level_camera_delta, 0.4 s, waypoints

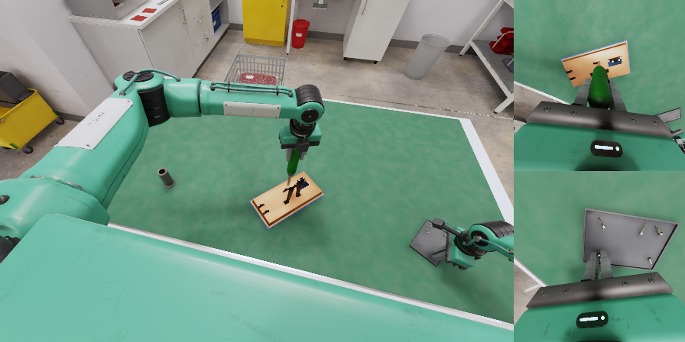R 614 758 178, 0 100 0, 50 0 87, 6. L 121 536 432, 0 100 3, 99 0 12, 33. Base. Camera 773, 0 82 57, 100 0 0

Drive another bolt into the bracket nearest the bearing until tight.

R499499504500500500494 L500499500500500500490
